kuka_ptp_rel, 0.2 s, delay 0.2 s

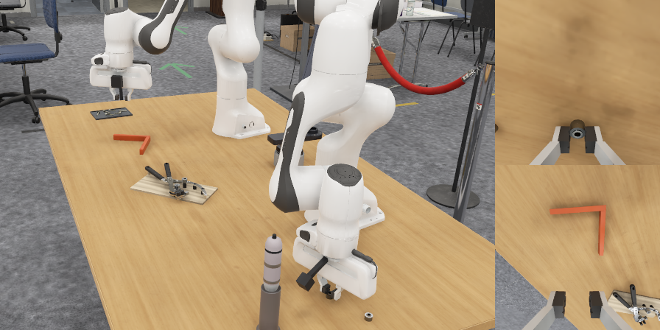R joints 7 -7 0 151 0 36 -53, 479 -309 949, 0 0 -100, -86 50 0, 25. L joints -50 19 -2 159 22 2 -55, 251 668 778, 0 0 -100, 34 -94 0, 15. Camera 856 1509 1522, -39 -83 -41, -91 41 4

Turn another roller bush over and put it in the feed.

R: PTP_REL {A1 2.48, A2 2.57, A3 -1.41, A4 -3.48, A5 15.40, A6 5.92, A7 -9.61}
R: GRIP(28.1)
L: PTP_REL {A1 5.84, A2 -5.76, A3 -5.78, A4 1.65, A5 -3.94, A6 4.99, A7 5.12}
L: GRIP(0.1)
